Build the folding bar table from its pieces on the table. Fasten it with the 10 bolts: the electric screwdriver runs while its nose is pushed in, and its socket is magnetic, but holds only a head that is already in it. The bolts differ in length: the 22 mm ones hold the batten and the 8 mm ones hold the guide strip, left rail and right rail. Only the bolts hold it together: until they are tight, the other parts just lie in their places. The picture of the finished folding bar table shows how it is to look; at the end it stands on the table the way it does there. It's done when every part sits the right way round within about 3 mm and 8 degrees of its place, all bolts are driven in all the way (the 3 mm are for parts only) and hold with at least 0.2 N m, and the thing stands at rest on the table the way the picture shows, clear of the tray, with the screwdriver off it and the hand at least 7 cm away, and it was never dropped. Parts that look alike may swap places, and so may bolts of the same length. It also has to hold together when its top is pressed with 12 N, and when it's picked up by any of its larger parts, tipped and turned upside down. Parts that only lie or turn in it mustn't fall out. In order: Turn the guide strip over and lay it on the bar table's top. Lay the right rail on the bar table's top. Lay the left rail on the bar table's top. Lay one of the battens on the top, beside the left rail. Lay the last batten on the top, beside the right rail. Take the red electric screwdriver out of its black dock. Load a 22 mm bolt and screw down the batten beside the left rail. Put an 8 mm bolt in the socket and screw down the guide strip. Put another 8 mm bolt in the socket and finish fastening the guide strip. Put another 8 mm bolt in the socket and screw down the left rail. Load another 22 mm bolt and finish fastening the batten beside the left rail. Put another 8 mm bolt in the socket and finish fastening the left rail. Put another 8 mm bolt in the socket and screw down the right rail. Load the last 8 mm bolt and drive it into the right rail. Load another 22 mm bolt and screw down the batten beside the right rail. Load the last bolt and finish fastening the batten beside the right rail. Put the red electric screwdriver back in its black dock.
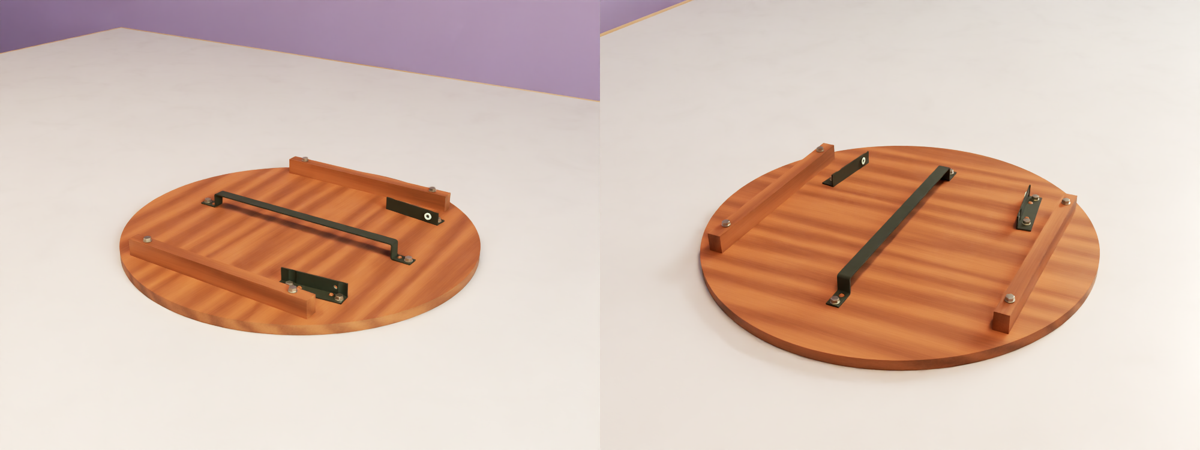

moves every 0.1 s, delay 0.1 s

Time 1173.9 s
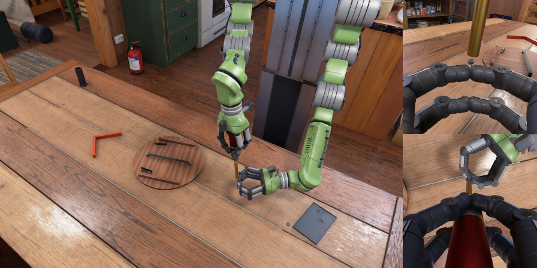C543 R526668411513599493570486430000t520495645i518506645m482508645r482489646e532620488 L531712408401511501500490599000t518506631i518494631m482494630r482506630e615653462

L500498502
hold
L500497502
hold
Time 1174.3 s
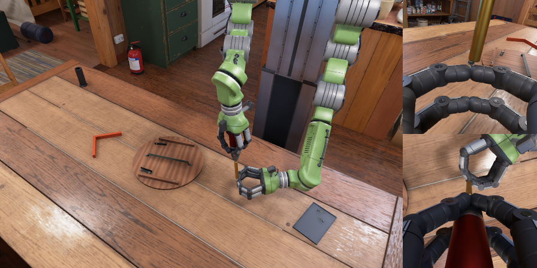C543 R526668411513599493570486430000t520495645i518506645m482508645r482489646e532620488 L531711408401511501499488599000t518506631i518494631m482494630r482506630e615653462

L500498501
L500498501
L500498501
L500498502
